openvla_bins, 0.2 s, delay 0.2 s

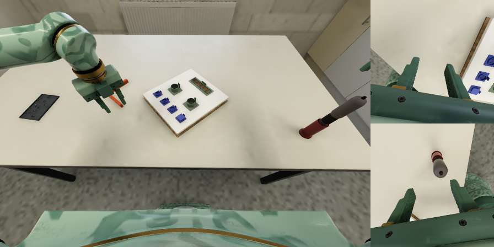R 497 -122 341, -1 53 85, 21 83 -52, 62. L -239 -64 458, 0 52 85, 77 -54 33, 46. Base. Head 0 58. Camera 507, 0 -53 -85

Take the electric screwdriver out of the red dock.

128 128 128 128 128 128 145 128 128 128 128 128 128 106 128 128 128 128 128
